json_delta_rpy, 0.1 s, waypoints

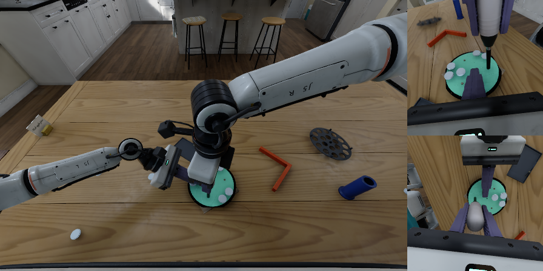R 322 -15 140, 0 -1 -100, 94 -33 0, 33. L 363 -2 33, -14 -81 -56, -98 18 -1, 0. Base. Head 0 50. Camera 146 0 545, 64 0 -77, 0 -100 0

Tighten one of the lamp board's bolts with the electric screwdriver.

{"right": {"position": {"x": 0.9, "y": -0.4, "z": -4.1}, "rotation": {"roll": 0.4, "pitch": 0.0, "yaw": 0.1}, "grip": 0.00}, "left": {"position": {"x": -0.3, "y": 1.2, "z": -4.7}, "rotation": {"roll": 0.7, "pitch": 0.3, "yaw": 0.2}, "grip": 0.03}, "base": {"forward": 0.2, "left": 0.0, "turn_left": -0.1}}
